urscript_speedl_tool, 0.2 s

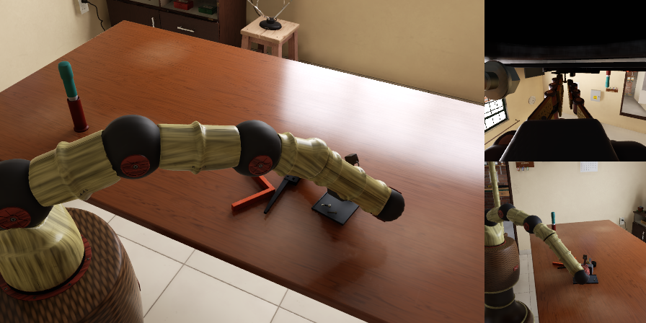R 178 852 1006, -61 16 78, -78 3 -62, 8. Base. Camera 901, 0 65 76, 100 0 0

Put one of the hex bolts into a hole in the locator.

speedl(in_tool([0.002, -0.002, -0.001, 0.00, 0.00, 0.00]), a=5)
rq_move(210)
set_base([0.000, 0.000, 0.00])
